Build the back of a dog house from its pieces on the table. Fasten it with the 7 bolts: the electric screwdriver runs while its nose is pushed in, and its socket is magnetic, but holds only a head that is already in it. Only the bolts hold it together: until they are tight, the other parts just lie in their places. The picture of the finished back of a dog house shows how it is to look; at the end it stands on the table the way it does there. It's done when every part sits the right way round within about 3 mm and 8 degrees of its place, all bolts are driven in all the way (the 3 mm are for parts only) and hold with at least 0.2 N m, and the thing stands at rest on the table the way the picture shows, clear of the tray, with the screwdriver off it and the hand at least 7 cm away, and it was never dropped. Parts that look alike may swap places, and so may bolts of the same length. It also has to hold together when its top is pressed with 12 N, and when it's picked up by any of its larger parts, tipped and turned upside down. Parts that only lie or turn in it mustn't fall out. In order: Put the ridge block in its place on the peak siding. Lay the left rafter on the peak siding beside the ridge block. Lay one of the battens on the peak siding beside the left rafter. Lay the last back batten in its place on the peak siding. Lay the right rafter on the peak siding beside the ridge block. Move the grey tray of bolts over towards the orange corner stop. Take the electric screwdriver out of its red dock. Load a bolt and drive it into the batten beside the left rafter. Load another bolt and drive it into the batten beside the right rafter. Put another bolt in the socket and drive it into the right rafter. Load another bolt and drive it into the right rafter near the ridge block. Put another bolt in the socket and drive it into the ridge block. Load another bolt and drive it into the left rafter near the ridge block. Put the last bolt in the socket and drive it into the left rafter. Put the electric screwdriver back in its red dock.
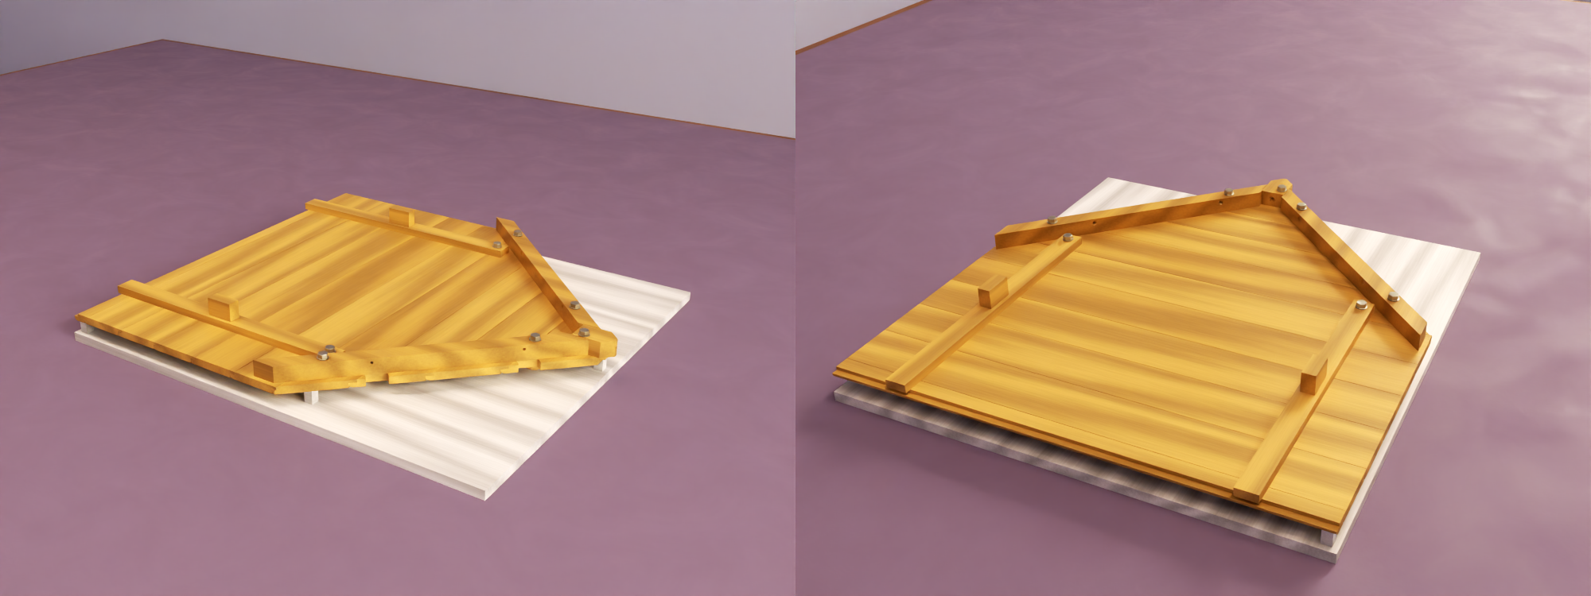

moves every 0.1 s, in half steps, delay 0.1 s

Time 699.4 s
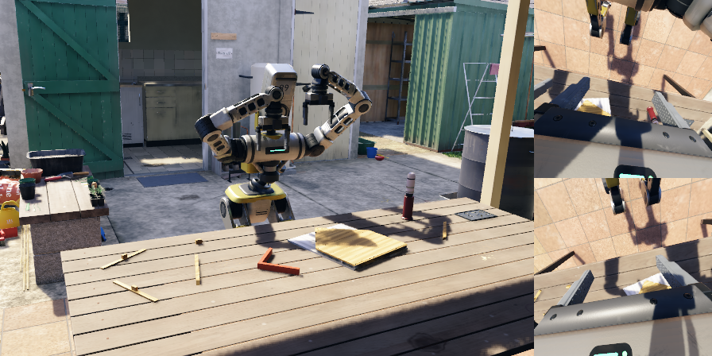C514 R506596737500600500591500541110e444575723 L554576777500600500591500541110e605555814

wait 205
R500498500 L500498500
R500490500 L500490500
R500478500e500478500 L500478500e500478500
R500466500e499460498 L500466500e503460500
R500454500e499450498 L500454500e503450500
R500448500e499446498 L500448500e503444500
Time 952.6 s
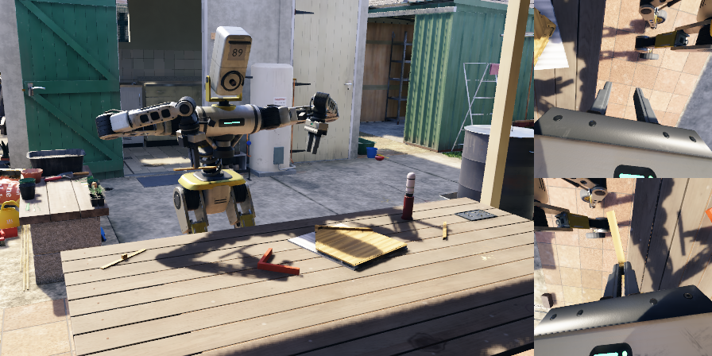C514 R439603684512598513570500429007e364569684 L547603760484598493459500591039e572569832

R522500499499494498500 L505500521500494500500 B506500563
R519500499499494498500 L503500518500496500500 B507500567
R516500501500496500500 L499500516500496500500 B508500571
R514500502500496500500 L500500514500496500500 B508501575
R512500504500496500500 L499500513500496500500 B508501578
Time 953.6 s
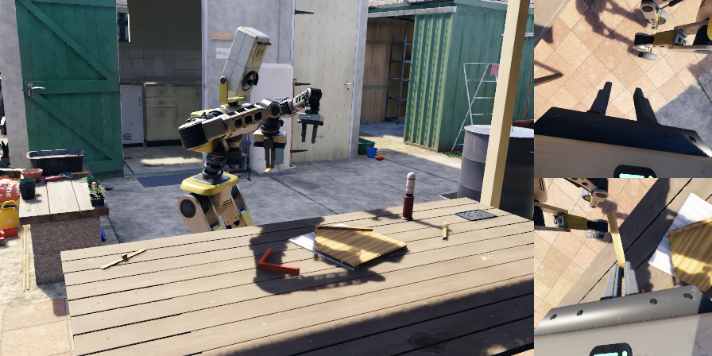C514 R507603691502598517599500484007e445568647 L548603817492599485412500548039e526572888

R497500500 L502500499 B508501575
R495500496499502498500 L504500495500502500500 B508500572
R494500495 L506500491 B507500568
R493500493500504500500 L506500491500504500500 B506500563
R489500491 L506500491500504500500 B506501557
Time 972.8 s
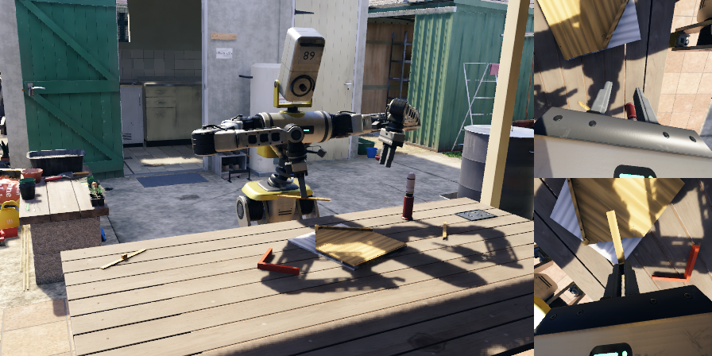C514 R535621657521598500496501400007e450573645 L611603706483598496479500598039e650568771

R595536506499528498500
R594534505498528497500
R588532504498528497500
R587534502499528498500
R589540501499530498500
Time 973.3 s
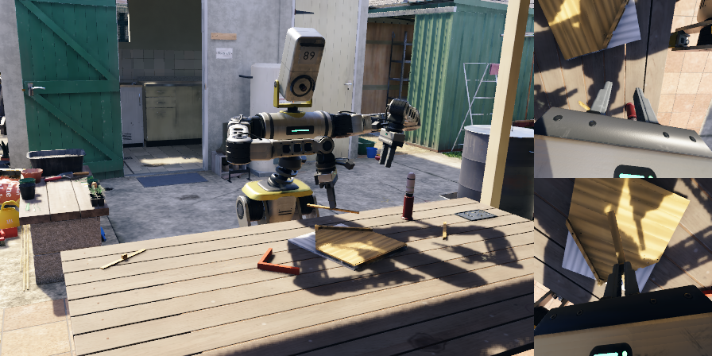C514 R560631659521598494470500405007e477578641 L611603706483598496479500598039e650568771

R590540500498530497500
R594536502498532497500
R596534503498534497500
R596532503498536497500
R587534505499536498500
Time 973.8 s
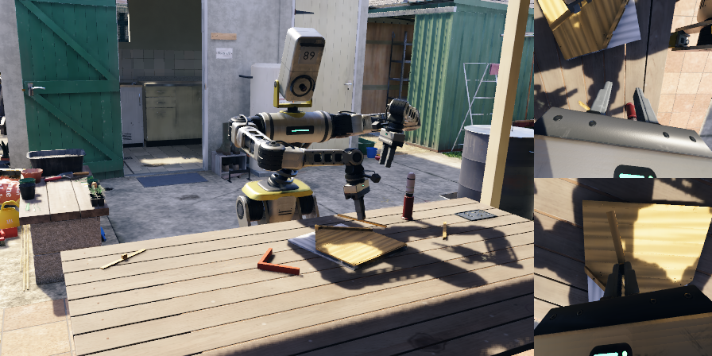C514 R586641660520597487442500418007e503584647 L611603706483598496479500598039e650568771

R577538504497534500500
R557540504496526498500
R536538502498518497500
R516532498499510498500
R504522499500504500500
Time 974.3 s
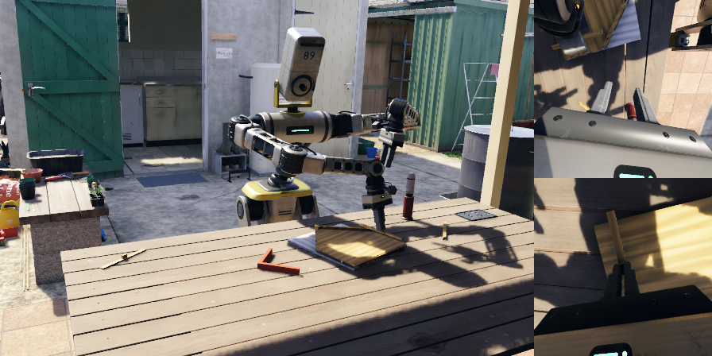C514 R602652662517597481424500435007e522589660 L611603706483598496479500598039e650568771

R500514500
hold
hold
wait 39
R498502501
R498506501
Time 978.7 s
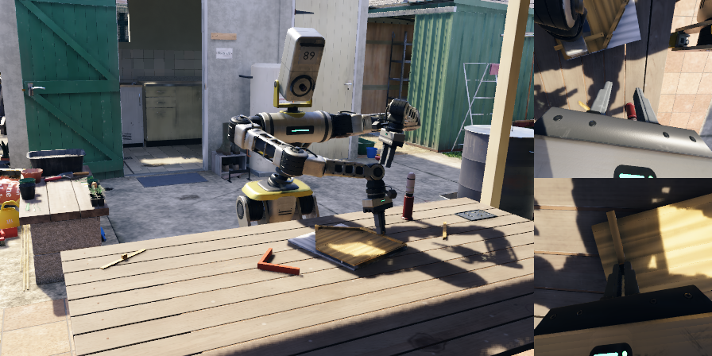C514 R602654662516597481423500436007e523591661 L611603706483598496479500598039e650568771

R498510501
R498512501
R497512502
R497510502
R498506501
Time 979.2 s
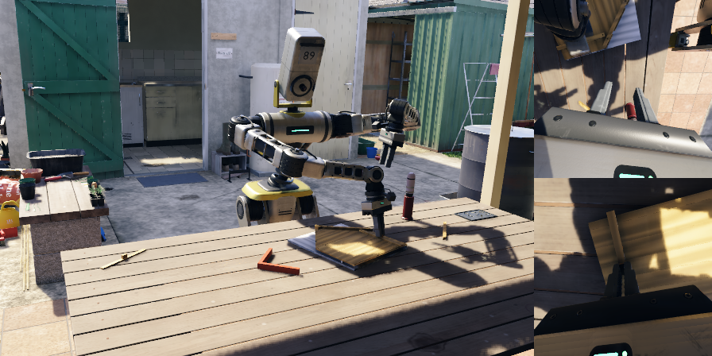C514 R602657662516597481423500436007e522592661 L611603706483598496479500598039e650568771

R497504500
R497504500
hold
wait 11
R497502502
hold
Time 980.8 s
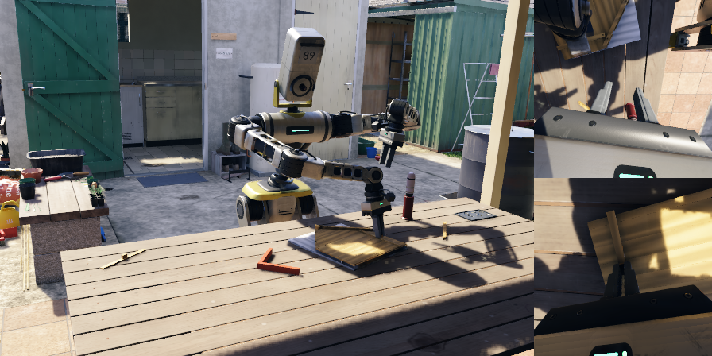C514 R602657662517597480423500436007e522592661 L611603706483598496479500598039e650568771

R495502503
hold
hold
R501500502
hold
R500502503
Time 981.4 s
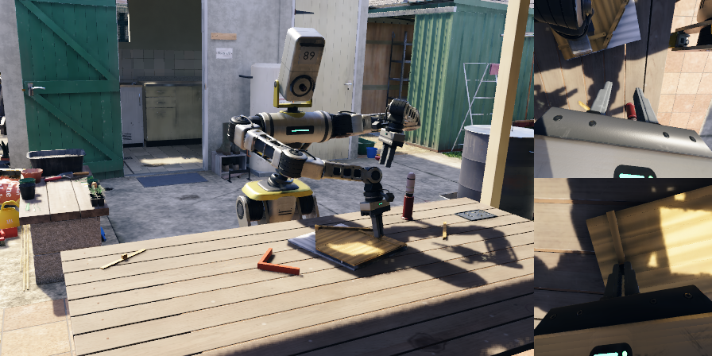C514 R601657663516597480423500436007e522592661 L611603706483598496479500598039e650568771

R498502501
R497502500500500500500
R497504500
R500506500
hold
hold
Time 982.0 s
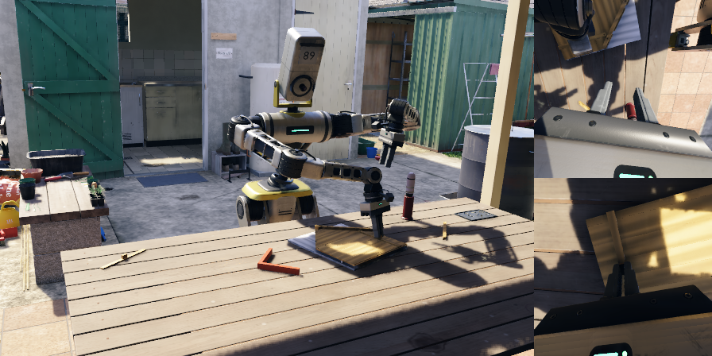C514 R601658663517597480423500436007e522593661 L611603706483598496479500598039e650568771

hold
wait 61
R500506500500500500514
R500506500500500500513
hold
hold
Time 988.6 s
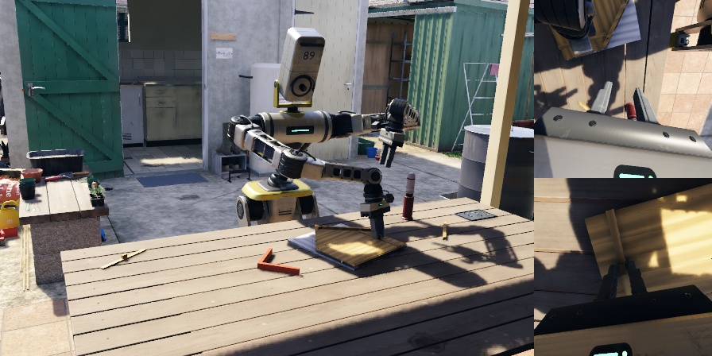C514 R601659663517597480423500436020e522593661 L611603706483598496479500598039e650568771

R500494500 L502504499499498498500
R500486500 L508510494497492495500
R497476500 L520522491493482490505
R496462501500502500500 L536538485488472484500
R486456498500504500505 L550552477487464478500
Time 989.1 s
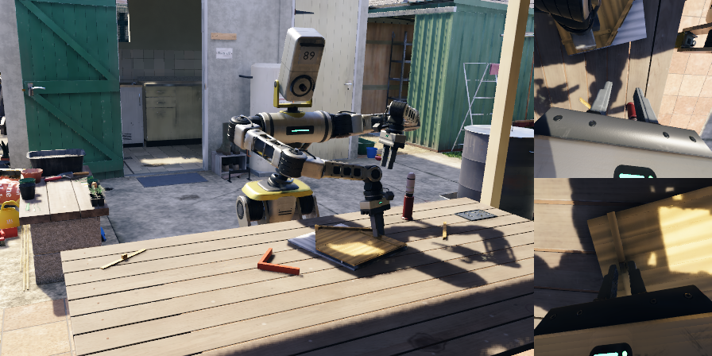C514 R601655663517597480423500436020e521592660 L613605705487599493472504596043e650569773

R465460493501508502500 L560562474486458473500
R445472488501514502503 L565566474486456470500
R427482483500518500500 L569568476489456471500
R415492480500520500500e431488458 L569568476492458471500
R406496478500520500500 L566566475495460472500e506506464
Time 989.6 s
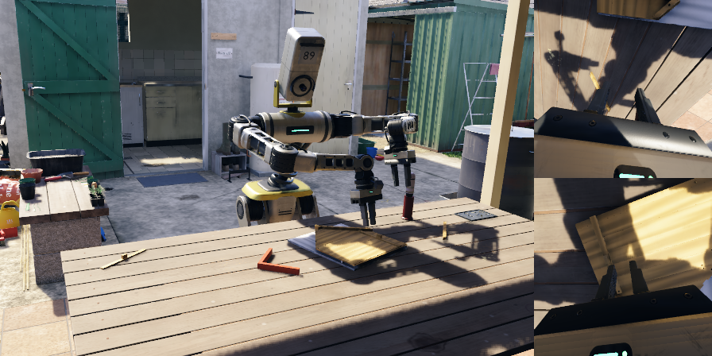C514 R587646660514597478416500446024e508586650 L632624698520596482439527574044e650573773

R402500479501518502504 L564564477496462471500
R399502476501518502500 L565566478498460470500
R399504476501518502506 L568566481502458469500
R401502477501518502500 L566564483505456469500
R401500482501516502500 L560558484507456468500
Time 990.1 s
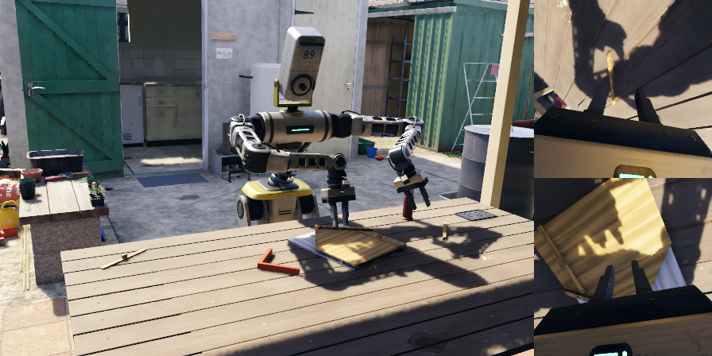C514 R562645654511597476409500460030e488585643 L648641693548587493426545550044e651576760

R401500485501516502500 L551548489508460470500
R401498485500516500503 L537538493507466475500e485520430
R402498483498514501500 L524526495506476484500
R401496482500514503500 L513514498505486489500
R398494481501516502500
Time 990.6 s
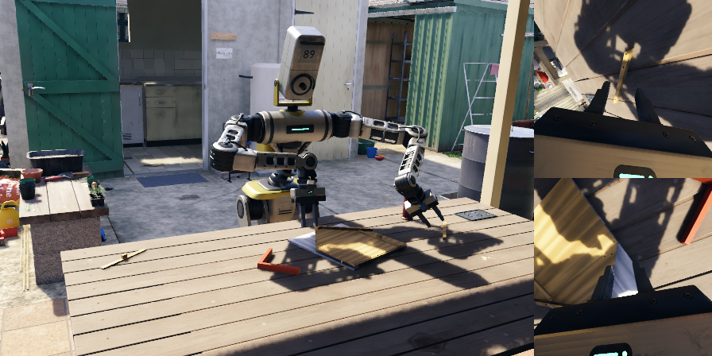C514 R535645649507596475404501474033e462584643 L661653690566573518425560528044e648582741

R398492481501516502504
R398496481500514500500
R401500482500514500500 L502500499
R406498481501514502500
R408496482501514502503 L500500500
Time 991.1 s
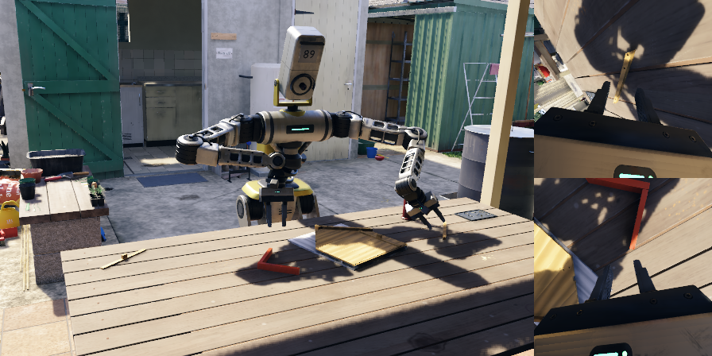C514 R507643644504597474401501488037e433581654 L661654690567572521426561527044e648583740

R407498480500514500500
R407498480500512500500
R407498480498512501500
R406498478498514501503
R403498478501516502500
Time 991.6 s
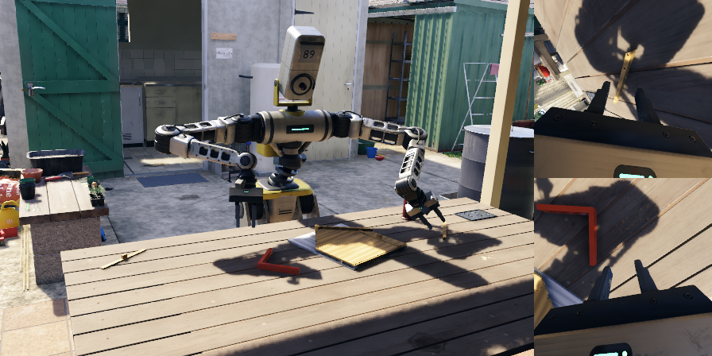C514 R481643638500597474400500501040e413576674 L661654690567572521426561527044e648583740

R402496476501516502500e463490573
R399494476500514500500
R399494478500514500500
R398494481500516500500e483494559
R401496482498516501504 Le499496498
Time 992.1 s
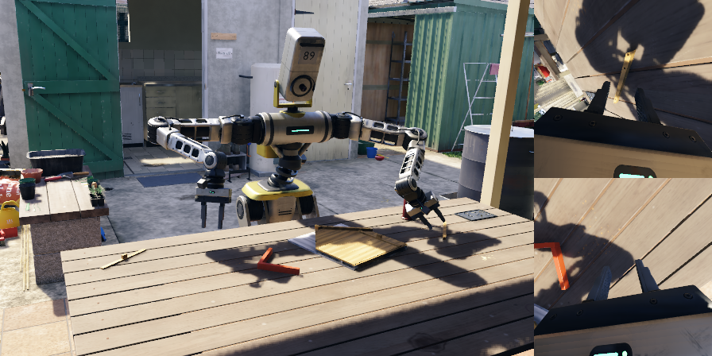C514 R453641632496597475401500515043e403572694 L661654690567572521426561527044e648584740

R407496483498516501500e492498540
R407498483500516500497 Le500496497
R405500479500516500500
R402496479500516500500
R400496483501518502500e498502511
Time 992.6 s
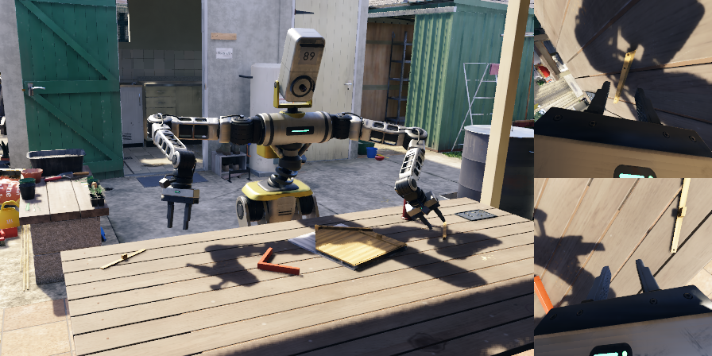C514 R426641627493597475405501530045e401571704 L661654690567572521426561527044e648583740

R400498483500518503500
R402500479498520501500
R407498480500520500500
R418496482500518500500
R434496486498516501500
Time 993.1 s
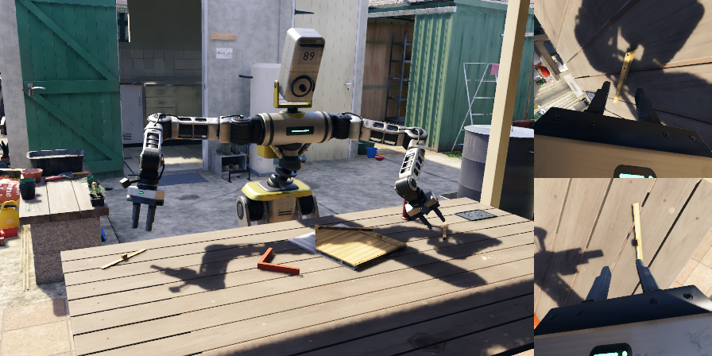C514 R399640621488597477412500547045e401571704 L661654690567572521426561527044e648583740

R455498488498512501500
R475500493501506502500
R489502498
hold
R500500500
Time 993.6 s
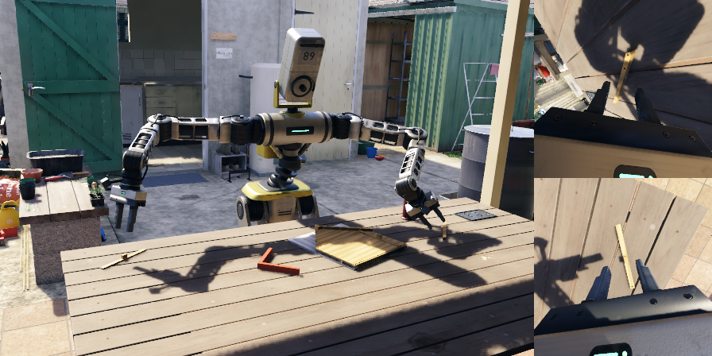C514 R388640619486597479416500554045e402572701 L661654690567572521426561527044e648583740

hold
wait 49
R501506502500500500496
R500516503
R499534506500500500491
R500556507e501508494
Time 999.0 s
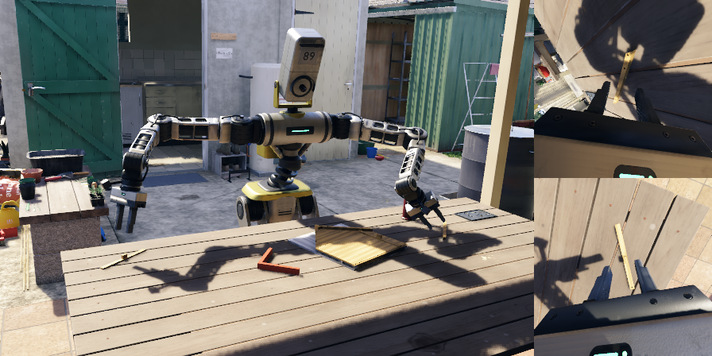C514 R388641619486597479416500554041e402572701 L661654690567572521426561527044e648583740

R502568506500498500496
R501568502
R498558501
R499542498
R498528497
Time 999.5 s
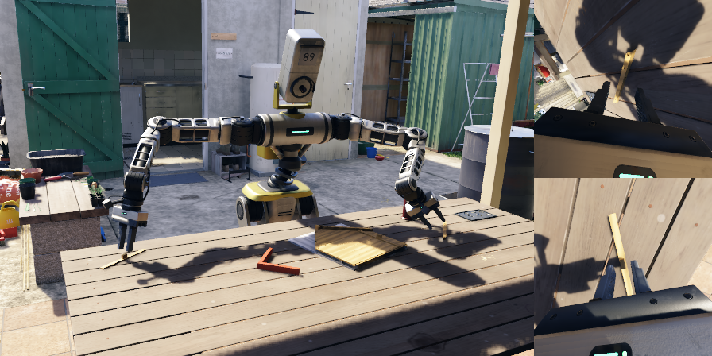C514 R388658620486597478416500554028e403573696 L661654690567572521426561527044e648584740

R498516497
R497508500
R500502500
hold
R500500500
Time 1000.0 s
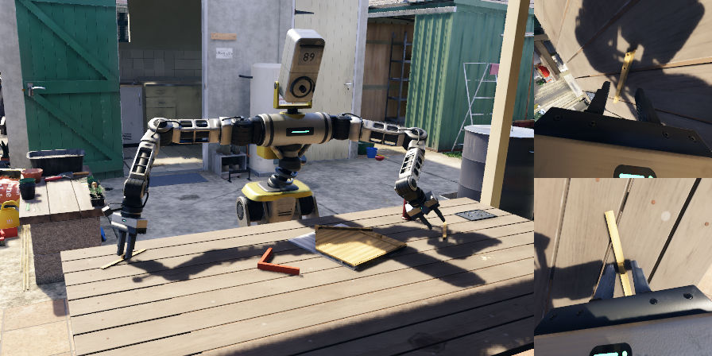C514 R387662620486597478416500554028e403574694 L661654690567572521426561527044e648584740

R500500500500500500472
hold
R500500500
hold
hold
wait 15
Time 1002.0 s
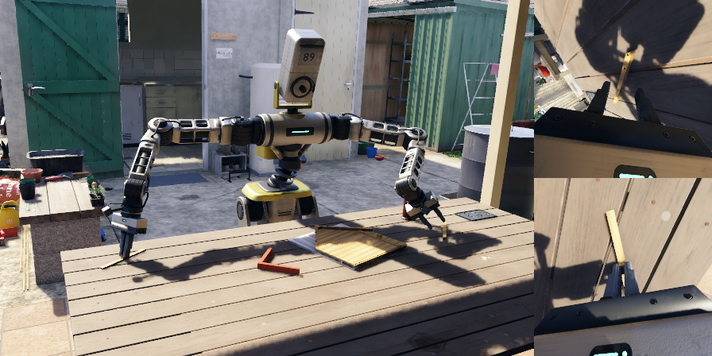C514 R387662620486597478416500554007e403574694 L661654690567572521426561527044e648584740

hold
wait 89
R500496500
R500492500
R507482500500498500500
R517470500500494500500
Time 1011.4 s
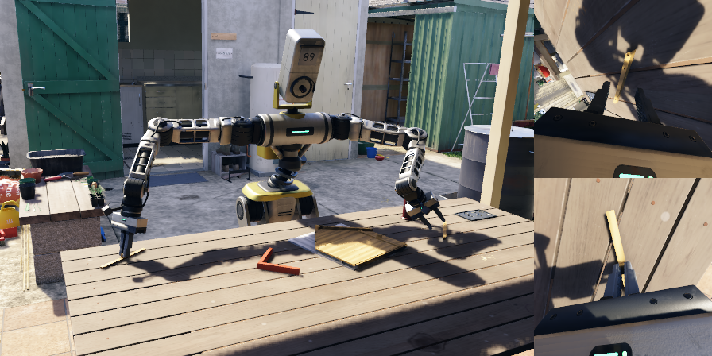C514 R387662620486597478416500554007e403574694 L661654690567572521426561527044e648584740

R533462501500490500500
R551458503500486500500
R568458506500482500500
R581460507500480500500
R588462506500480500500
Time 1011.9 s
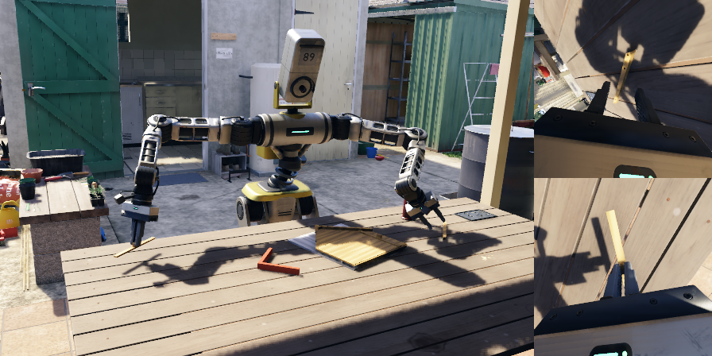C514 R399651620488596476410500544007e402572700 L661654690567572521426561527044e648584740

R592464506502480499500
R594468505502480499500e500506497
R596474501500480497500
R597478502500482497500
R599478505500482500500
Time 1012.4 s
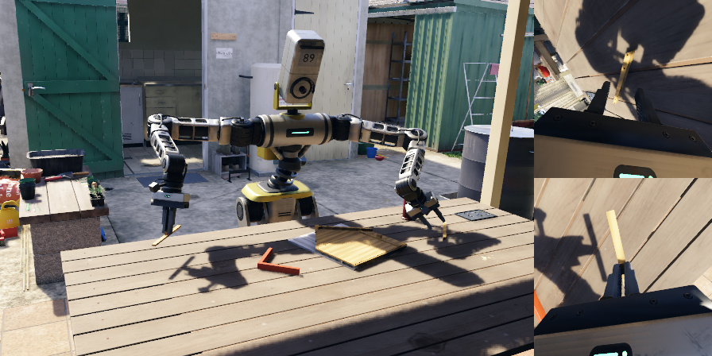C514 R424642622493596475403500525007e402572700 L661654690567572521426561527044e648584740

R596480508500482500500
R593480507502484499500
R589480505500484500500
R591482504500484500500
R594484505500484500500
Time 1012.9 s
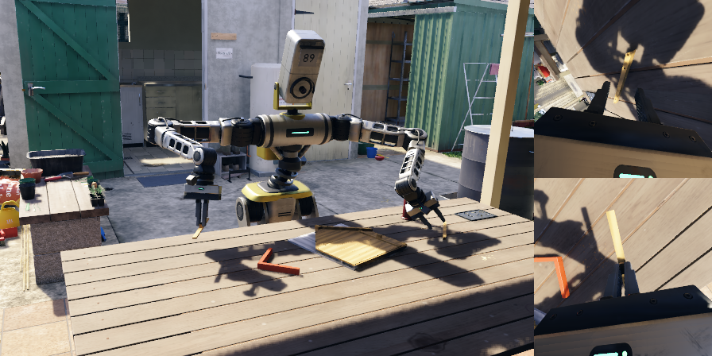C514 R451636624497596474400500509007e404574691 L661654690567572521426561527044e648584740

R593486507500484500500
R592490508502484499500e530508439
R591490507502484499500
R591494504500484500500e544506434
R593498503499482498500 Le501504502
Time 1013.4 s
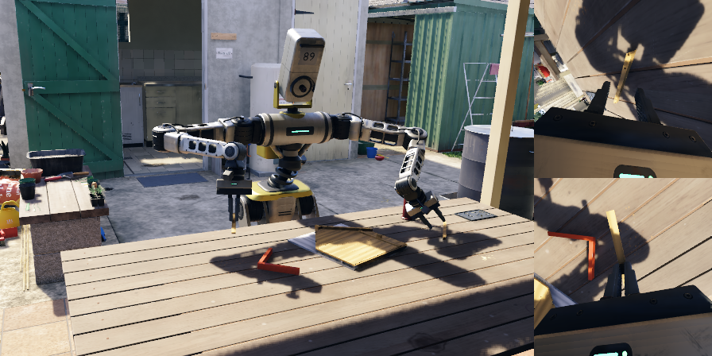C514 R477632625501597474400500494007e413577674 L661653690567572521426561527044e648583740

R593502503499482498500e557510435
R594504505500484500500
R594502505500484500500
R592510506500484500500
R591512504499482498500
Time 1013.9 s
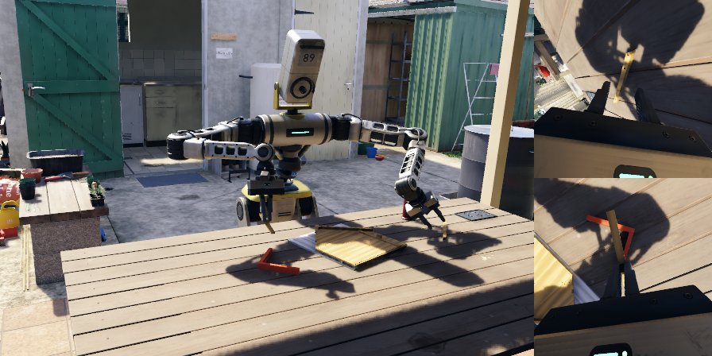C514 R503633627505597475403500478007e429580656 L661654690567572521426561527044e648584740

R592516508502482499500
R596518511500482500500
R599522511499482498500
R596524511499482498500
R593524507499480498500
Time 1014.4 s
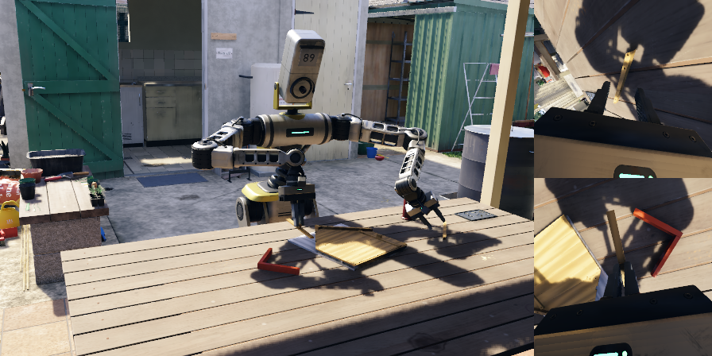C514 R529637629510597476408500461007e452584645 L661654690567572521426561527044e648584740

R593524507500478500500e583508485
R592524506500478500500
R587528502499480498500
R576538503499480498500
R558542503499484498500
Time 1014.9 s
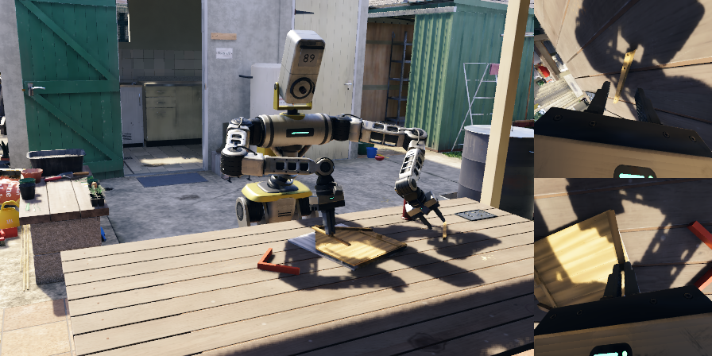C514 R555645631514597479417500444007e475588642 L661654690567572521426561527044e648584740

R537538501500490497500
R517528500500494500500
R503520500
R500512500
hold
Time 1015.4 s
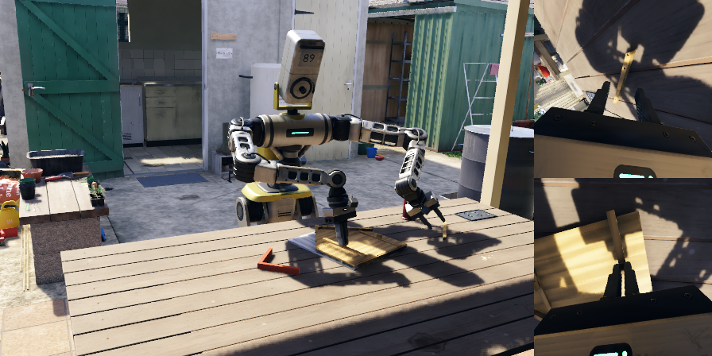C514 R564654631516597480423499436007e484593643 L661654690567572521426561527044e648584740

hold
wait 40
R498502501
R497504500
R497508500
R496512498500498500500
